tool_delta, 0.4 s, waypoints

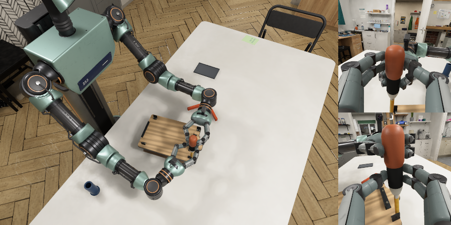R 50 880 408, 66 1 75, 75 0 -66, 22, tips 0 -19 145, 12 20 146, -12 20 147. L 57 834 417, -37 -1 -93, -93 -1 37, 27, tips 0 22 145, 12 -22 146, -12 -22 145. Base. Camera 1088, -4 83 56, 100 5 0

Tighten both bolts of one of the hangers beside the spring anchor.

R500500500500500500485t500531483i500472488m500472487 L501500500500500500485t500470486i500527488m500526489 B500500500
